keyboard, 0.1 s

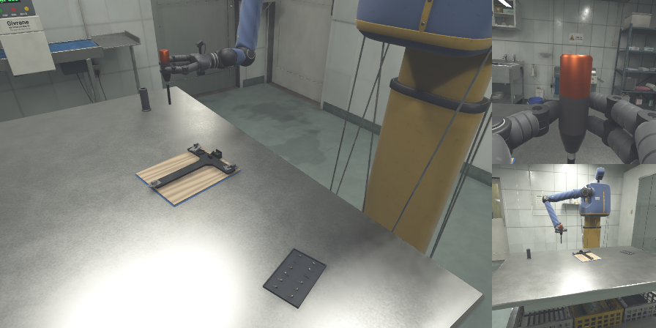R -300 369 1253, -85 0 -52, -52 0 85, 29, tips 0 -27 176, 15 24 178, -15 25 178. Base. Camera 669, 0 54 84, 100 0 0

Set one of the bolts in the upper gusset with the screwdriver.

> x14 B 0 4 0.0
